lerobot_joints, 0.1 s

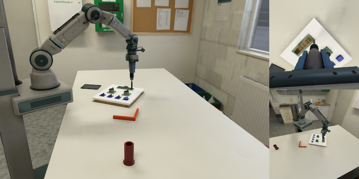R joints 17 45 18 81 -16 55 15, 659 -63 191, 2 0 -100, -18 -98 0, 34. Torso joints 547. Base. Camera -253 -1186 569, 60 72 -34, 77 -64 2
{"j1.pos": 17.0, "j2.pos": 45.0, "j3.pos": 17.7, "j4.pos": 81.4, "j5.pos": -15.5, "j6.pos": 55.0, "j7.pos": 15.1, "grip.pos": 31, "t1.pos": 546.8, "forward.pos": 0.0, "left.pos": 0.0, "turn_left.pos": 0.0}

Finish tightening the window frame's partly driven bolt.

{"j1.pos": 17.1, "j2.pos": 44.9, "j3.pos": 17.7, "j4.pos": 81.7, "j5.pos": -15.5, "j6.pos": 54.6, "j7.pos": 15.0, "grip.pos": 0, "t1.pos": 546.9, "forward.pos": 0.0, "left.pos": 0.0, "turn_left.pos": 0.0}
